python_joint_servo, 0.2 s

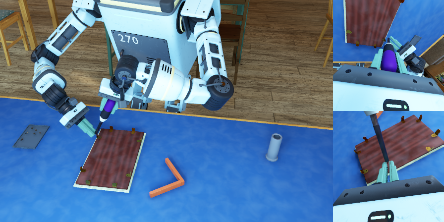R joints 58 37 -61 99 86 -53 130, 440 -46 71, 1 76 -65, 100 -1 0, 7. L joints 78 31 -59 111 79 -84 97, 437 44 213, -1 -47 -88, 45 -79 42, 32. Torso joints 462. Base. Camera 1200 628 878, -74 -34 -59, -42 91 0
right.servo_j([1.006, 0.641, -1.058, 1.730, 1.497, -0.928, 2.262])
right.gripper.move(0.007)
left.servo_j([1.365, 0.546, -1.034, 1.935, 1.384, -1.470, 1.687])
left.gripper.move(0.032)
torso.move(0.462)
base.move(0.000, 0.000, 0.000)

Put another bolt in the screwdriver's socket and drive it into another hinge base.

right.servo_j([1.016, 0.675, -1.059, 1.744, 1.510, -0.945, 2.269])
right.gripper.move(0.009)
left.servo_j([1.389, 0.532, -1.046, 1.944, 1.385, -1.502, 1.692])
left.gripper.move(0.000)
